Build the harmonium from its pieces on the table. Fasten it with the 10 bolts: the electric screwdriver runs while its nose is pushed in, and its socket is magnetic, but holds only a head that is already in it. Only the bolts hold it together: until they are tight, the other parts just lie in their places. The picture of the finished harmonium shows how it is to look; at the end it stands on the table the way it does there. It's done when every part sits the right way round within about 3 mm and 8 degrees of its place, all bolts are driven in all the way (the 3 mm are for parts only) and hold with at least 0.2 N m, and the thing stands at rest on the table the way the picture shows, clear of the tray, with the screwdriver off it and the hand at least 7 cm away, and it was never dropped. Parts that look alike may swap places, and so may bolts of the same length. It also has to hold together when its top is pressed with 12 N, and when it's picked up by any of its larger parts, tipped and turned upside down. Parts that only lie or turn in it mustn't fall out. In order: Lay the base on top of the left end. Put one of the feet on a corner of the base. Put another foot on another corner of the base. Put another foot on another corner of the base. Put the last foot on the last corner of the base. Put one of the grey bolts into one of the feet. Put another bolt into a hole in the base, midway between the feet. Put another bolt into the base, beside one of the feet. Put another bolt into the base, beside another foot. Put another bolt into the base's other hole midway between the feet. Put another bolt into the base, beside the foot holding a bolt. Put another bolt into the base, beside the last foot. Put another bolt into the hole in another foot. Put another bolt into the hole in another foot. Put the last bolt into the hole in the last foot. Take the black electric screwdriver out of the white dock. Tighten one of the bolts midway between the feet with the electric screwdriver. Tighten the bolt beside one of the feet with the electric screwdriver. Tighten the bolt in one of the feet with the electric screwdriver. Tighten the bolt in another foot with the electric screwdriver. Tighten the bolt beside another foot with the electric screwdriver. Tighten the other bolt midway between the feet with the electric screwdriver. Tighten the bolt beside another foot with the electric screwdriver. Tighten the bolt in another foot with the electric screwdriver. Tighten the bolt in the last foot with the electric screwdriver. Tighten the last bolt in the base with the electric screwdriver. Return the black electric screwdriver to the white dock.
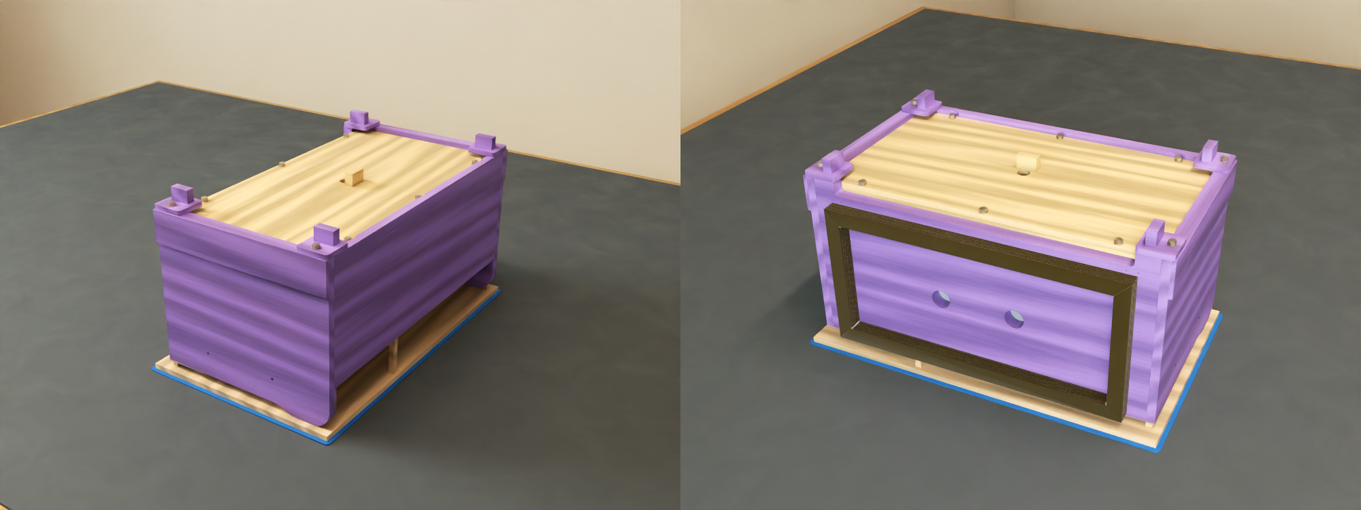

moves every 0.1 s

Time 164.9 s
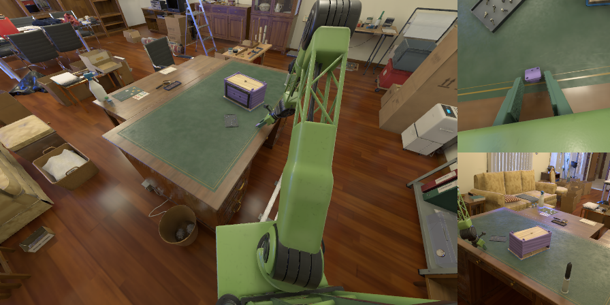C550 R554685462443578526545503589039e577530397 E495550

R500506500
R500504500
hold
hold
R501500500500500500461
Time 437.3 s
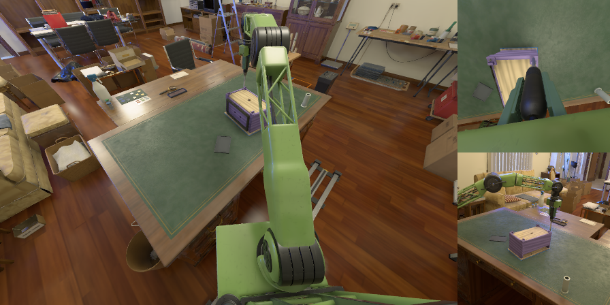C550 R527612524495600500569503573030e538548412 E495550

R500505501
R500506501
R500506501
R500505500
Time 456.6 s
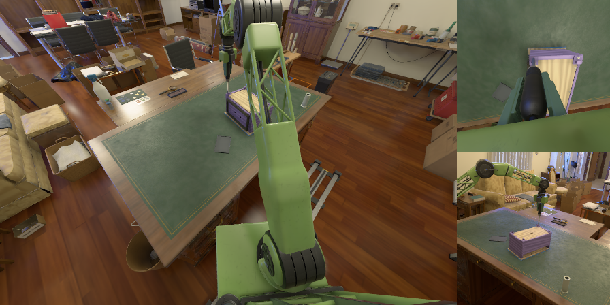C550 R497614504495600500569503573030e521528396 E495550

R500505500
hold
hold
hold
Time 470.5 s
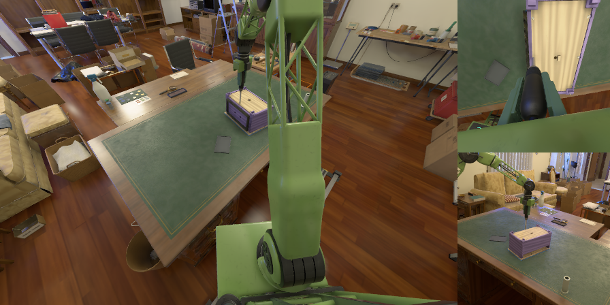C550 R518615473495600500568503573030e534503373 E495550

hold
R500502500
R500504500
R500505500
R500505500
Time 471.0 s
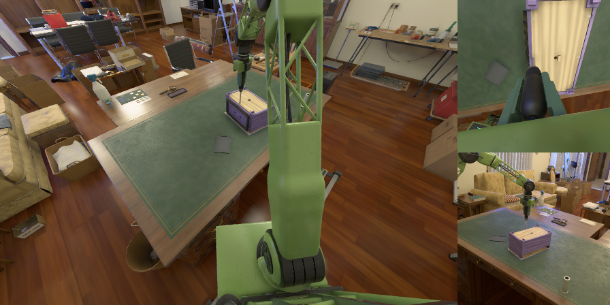C550 R518616473495600500568503573030e534503373 E495550

hold
hold
hold
R500504500
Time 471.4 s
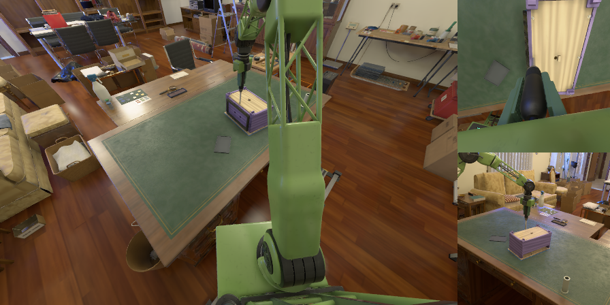C550 R518616473495600500568503573030e534503373 E495550

hold
hold
hold
hold
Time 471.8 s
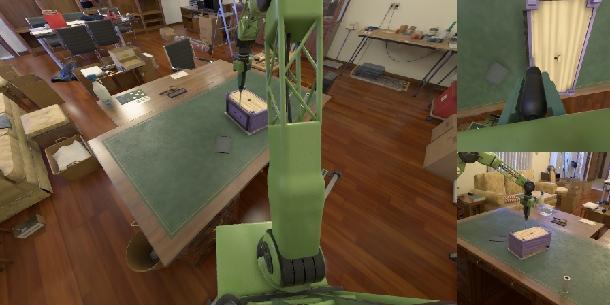C550 R518616473495600500568503573030e534503373 E495550

hold
hold
R500504500
hold
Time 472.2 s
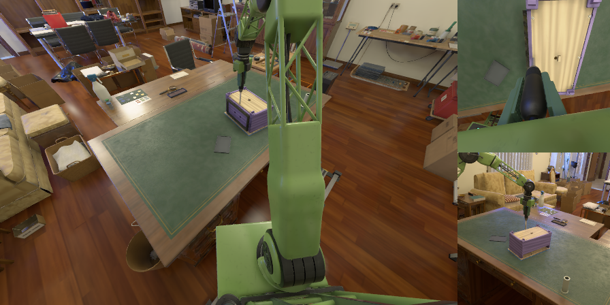C550 R518616473495600500568503573030e534503373 E495550

hold
hold
R500504500
hold
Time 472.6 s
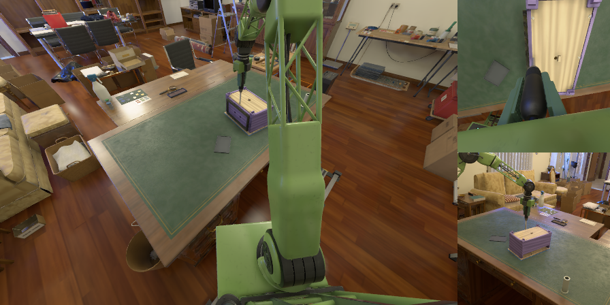C550 R518616473495600500568503573030e533503373 E495550

hold
hold
R500504500
hold
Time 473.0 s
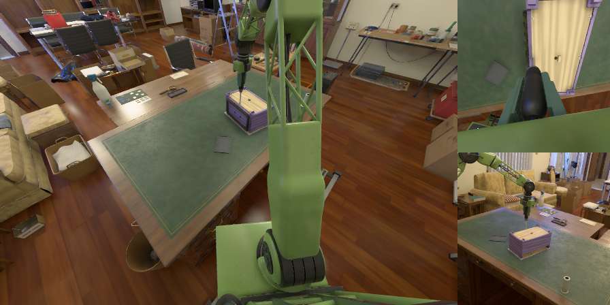C550 R518616473495600500568503573030e534503373 E495550

hold
hold
R501504500
hold
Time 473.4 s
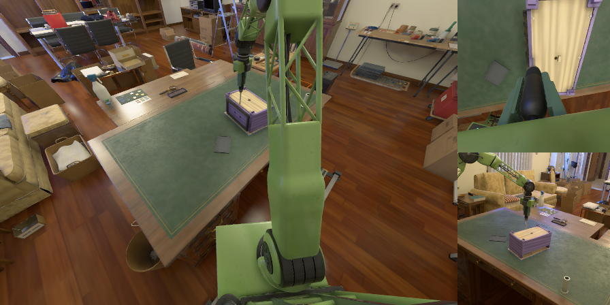C550 R518617473495600500568503573030e534503373 E495550

R500505500
hold
R500505500
hold
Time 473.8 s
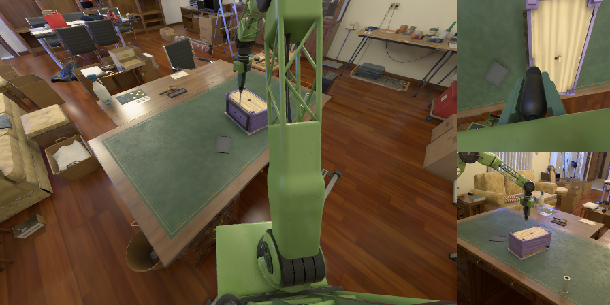C550 R518617473495600500568503573030e534503373 E495550

hold
hold
hold
hold
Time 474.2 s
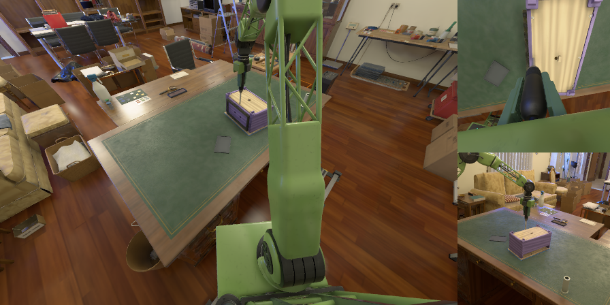C550 R518617473495600500568503573030e534503373 E495550

hold
hold
hold
hold
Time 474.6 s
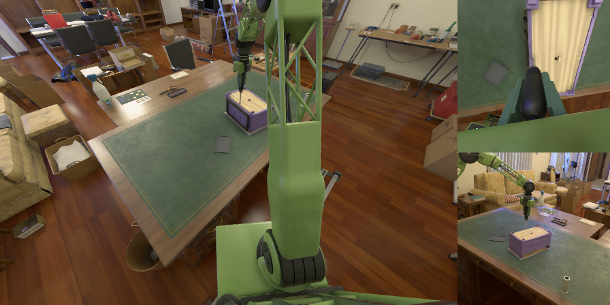C550 R518617473495600500568503574030e534503373 E495550

hold
hold
hold
R500501500
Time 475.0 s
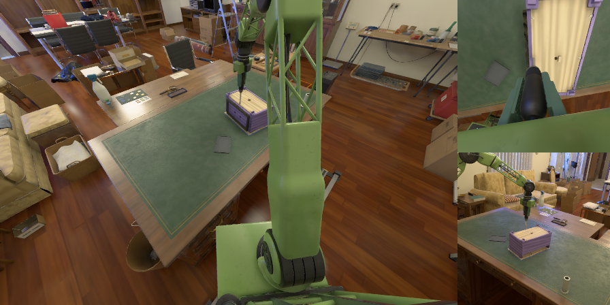C550 R518617473495600500568503573030e534503373 E495550

R500495500
R501490499
R503485497
R509481488
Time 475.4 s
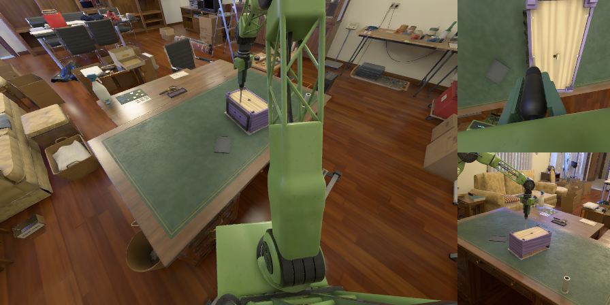C550 R519612472496600500568503573030e534502372 E495550

R516483475
R523489465
R527496460
R525504464
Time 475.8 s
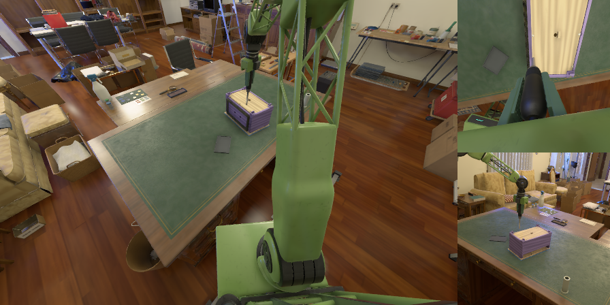C550 R529609457495600501568503573030e539493360 E495550

R519507472
R511509483
R506510492
R502508497
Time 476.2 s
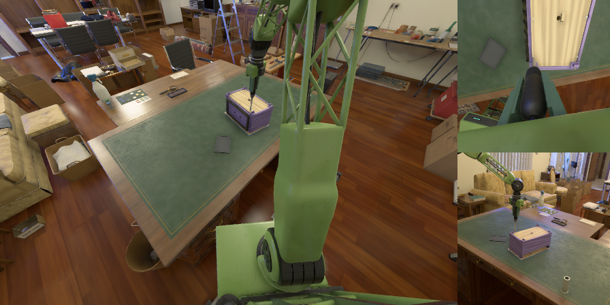C550 R534613451496600500568503573030e542490356 E495550

R500506500
R500503500
R500503500
R500503499
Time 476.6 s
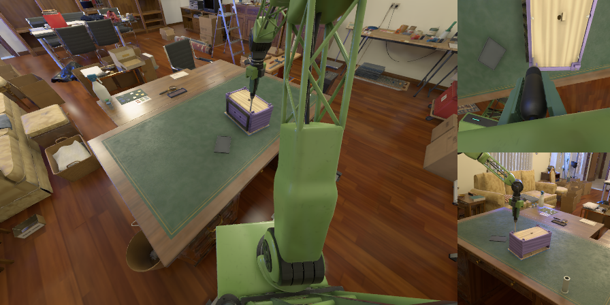C550 R534614451495600500568503573030e542490356 E495550

R499505500
R499506500
hold
R500505500
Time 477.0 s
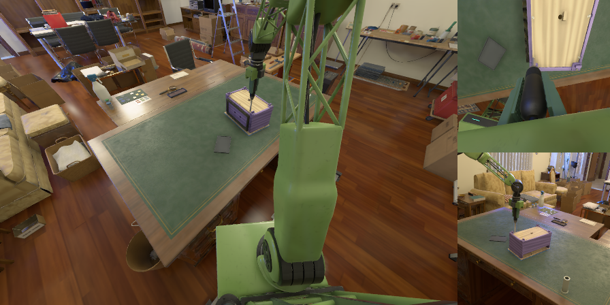C550 R533615451495600500568503573030e542490357 E495550

hold
R500504501
R500503500
R500501500
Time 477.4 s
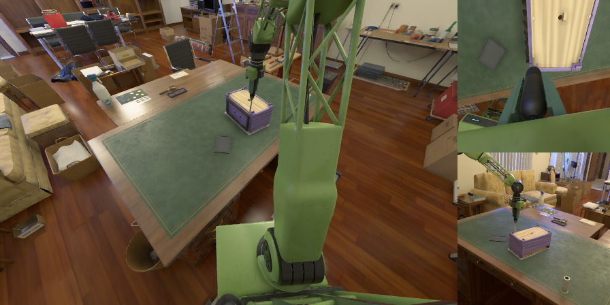C550 R533616451496600500568503573030e542491357 E495550

R500499500
R500500500
hold
hold
hold
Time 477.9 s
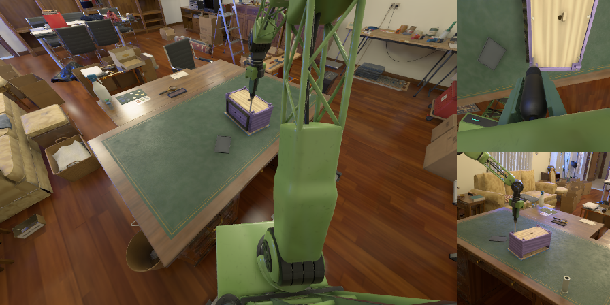C550 R533615451495600500568503573030e542490357 E495550

hold
hold
hold
hold
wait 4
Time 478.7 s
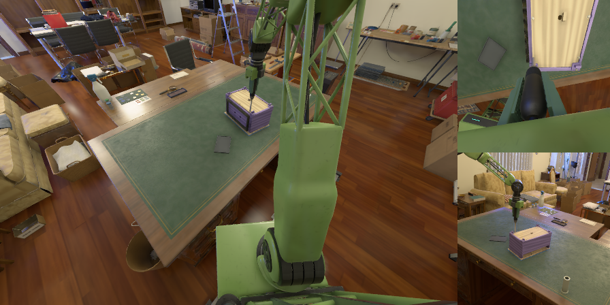C550 R533615451495600500568503573030e542490357 E495550

R500503500
R500505500
R500505500
R500504500
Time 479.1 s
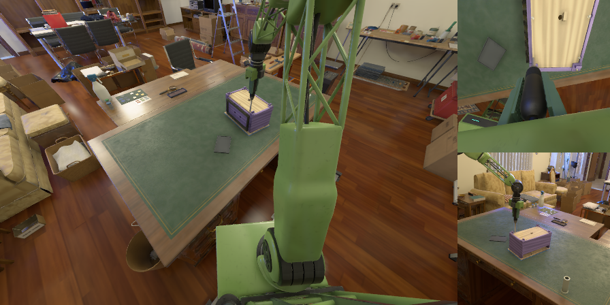C550 R533616451495600500568503573030e542491357 E495550

R500504500
hold
hold
hold
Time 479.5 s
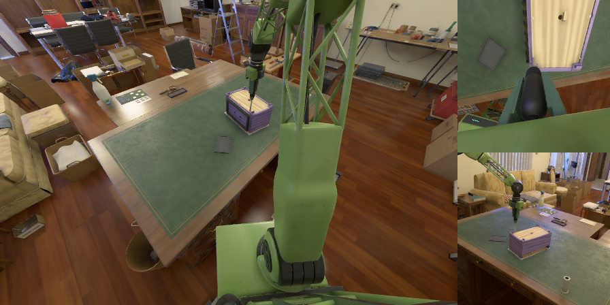C550 R533616451495600500568503573030e542491357 E495550

R500504500
hold
hold
hold
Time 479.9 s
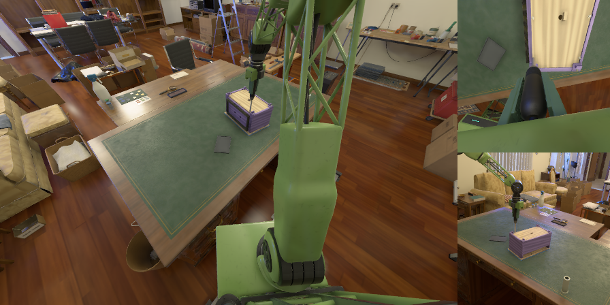C550 R533616451495600500568503573030e542491357 E495550

hold
hold
R501504500
hold
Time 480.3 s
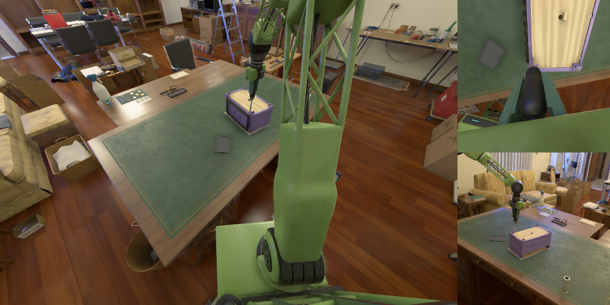C550 R533616451495600500568503573030e542491357 E495550

hold
hold
R500504500
hold
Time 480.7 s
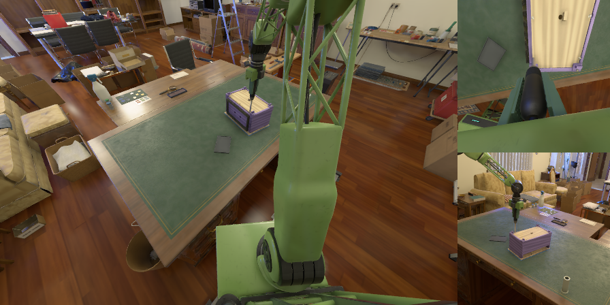C550 R533616451495600500568503573030e542491357 E495550

hold
hold
hold
R500504500
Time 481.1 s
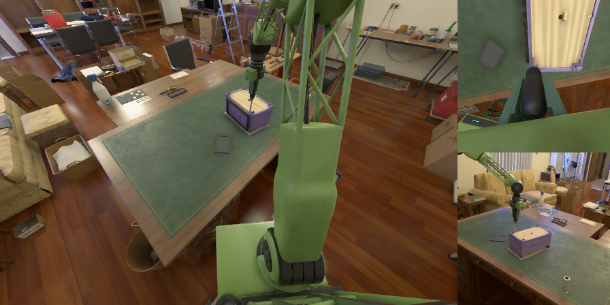C550 R533616451495600500568503573030e542491357 E495550

hold
hold
R500504500
hold
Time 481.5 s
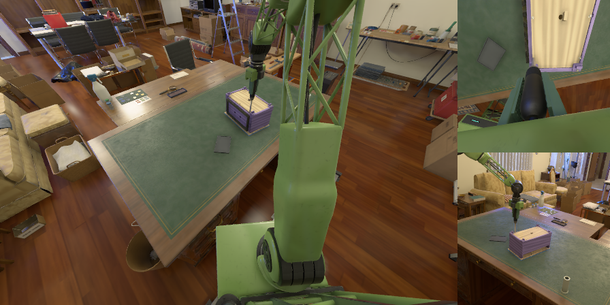C550 R533617451495600500568503573030e542491357 E495550

R500505500
hold
hold
hold
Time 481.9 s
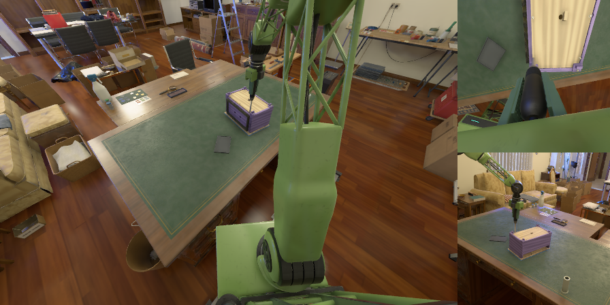C550 R533617451495600500568503573030e542491357 E495550

hold
hold
hold
hold
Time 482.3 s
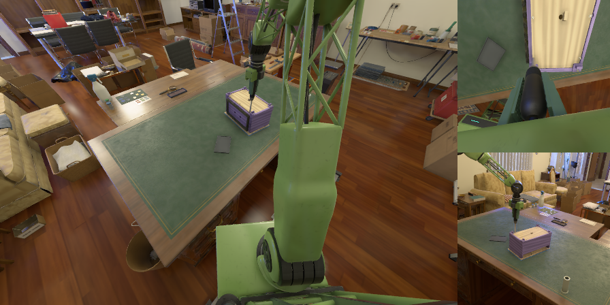C550 R533617451495600500568503573030e542491357 E495550

hold
hold
hold
hold
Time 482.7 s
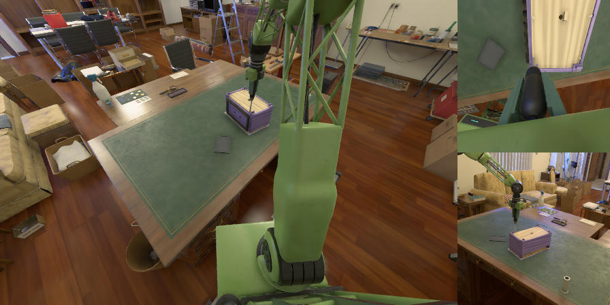C550 R533617451495600500568503573030e542491357 E495550

hold
hold
hold
R500500500
R501494500
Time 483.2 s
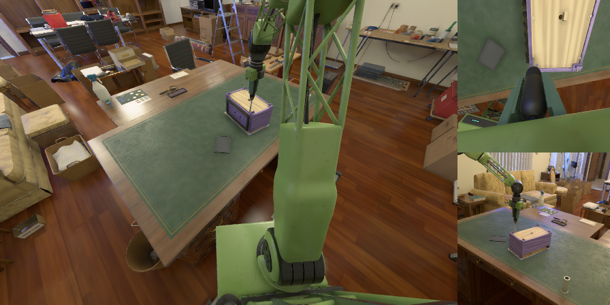C550 R533616451495600500568503573030e542491357 E495550

R501489499
R502485498
R506479491
R511478483
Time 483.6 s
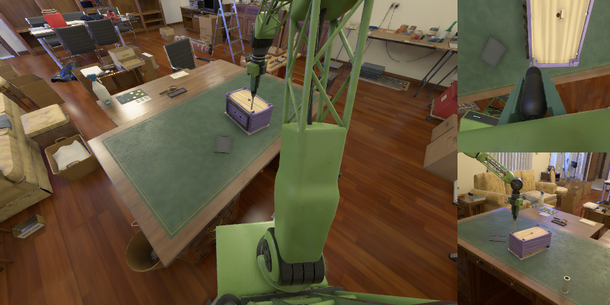C550 R535609448496600500568503573030e543488353 E495550

R512488482
R509503486
R506512493
R503510496
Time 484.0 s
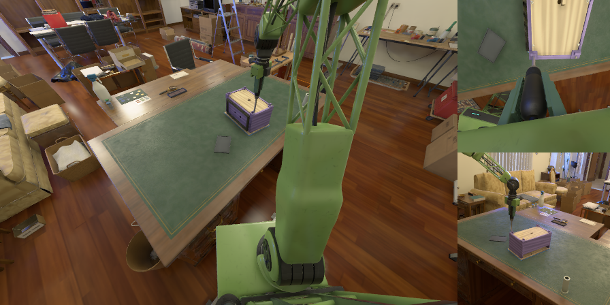C550 R539610443495600500568503573030e545486349 E495550

R500507499
R500505500
R500503500
R500503499
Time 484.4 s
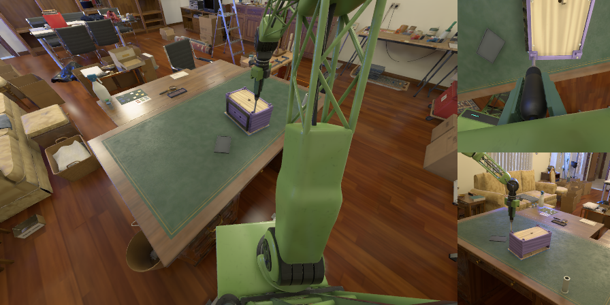C550 R539612443496600500568503573030e545486350 E495550

R499505499
R500506499
R500506500
hold
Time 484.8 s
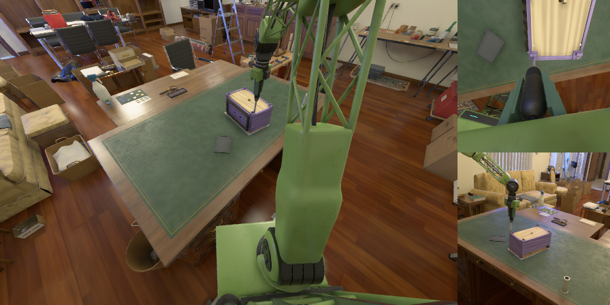C550 R539613443496600501568502573030e545486350 E495550

hold
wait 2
R500503499
R500502499
R500501499
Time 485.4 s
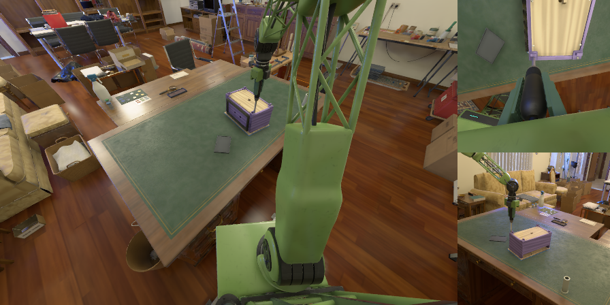C550 R539613443496600501568502573030e545486349 E495550

R500501500
hold
hold
hold
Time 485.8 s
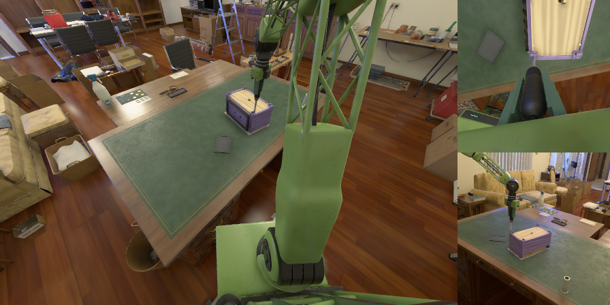C550 R539612443496600501568503573030e545486349 E495550

hold
hold
hold
hold
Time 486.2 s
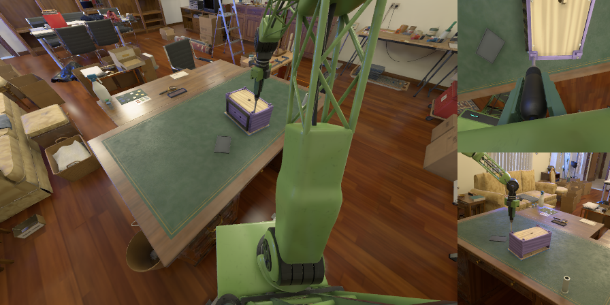C550 R539612443496600501568503573030e545486349 E495550

hold
hold
hold
hold
